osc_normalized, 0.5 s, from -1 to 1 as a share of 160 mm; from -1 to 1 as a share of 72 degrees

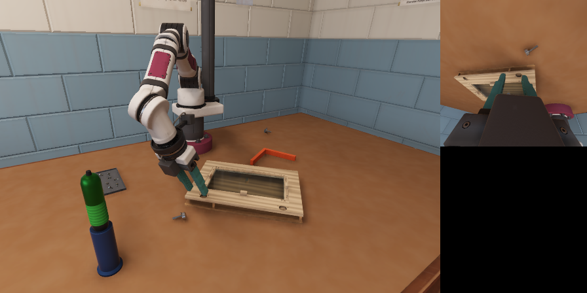R 413 -182 90, -12 42 -90, -89 -45 -9, 36. Camera 873 -397 426, -78 48 -40, 52 86 2

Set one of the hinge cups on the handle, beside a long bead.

[-0.101, -0.269, -0.034, 0.219, 0.038, -0.389, 0.11]
